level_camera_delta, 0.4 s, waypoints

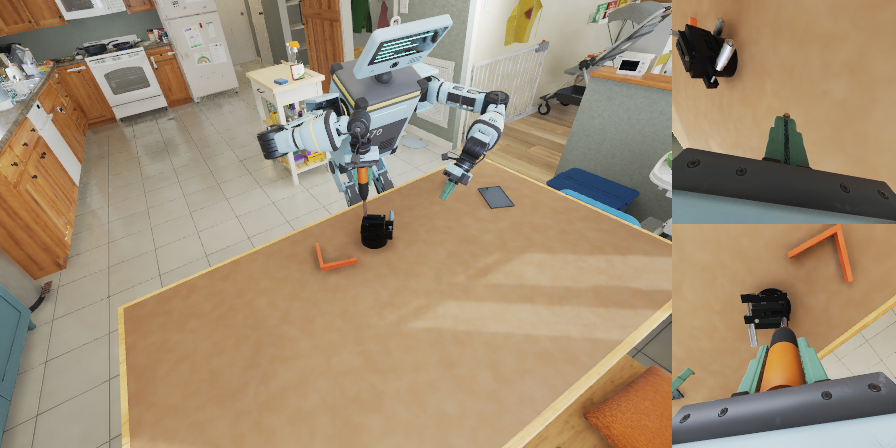R 30 607 964, 0 100 -1, -100 0 2, 36. L 341 759 1051, -53 79 -29, 70 61 38, 3. Base. Camera 1617, -7 63 77, 99 11 0

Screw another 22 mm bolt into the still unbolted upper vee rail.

R500504500501500500464 L459492488513475520497 B500500500
